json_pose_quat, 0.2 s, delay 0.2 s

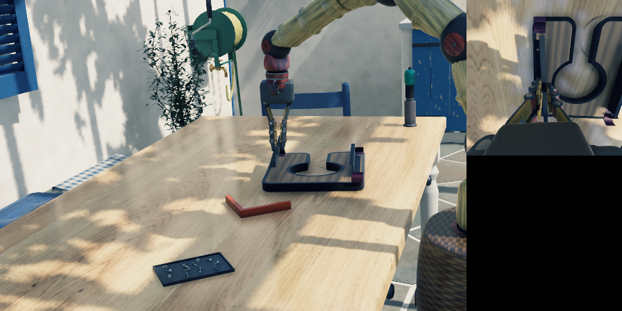R 615 -290 100, 4 2 -100, -97 -23 -4, 8. Base. Camera 20 1516 591, 36 -89 -26, -93 -36 -8
{"arm": {"position": [0.615, -0.290, 0.100], "rotation": [0.018, -0.786, 0.618, -0.009], "gripper": 0.008}, "base": [0.000, 0.000, 0.000]}

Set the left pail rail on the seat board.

{"arm": {"position": [0.617, -0.293, 0.077], "rotation": [0.019, -0.769, 0.639, -0.013], "gripper": 0.000}}
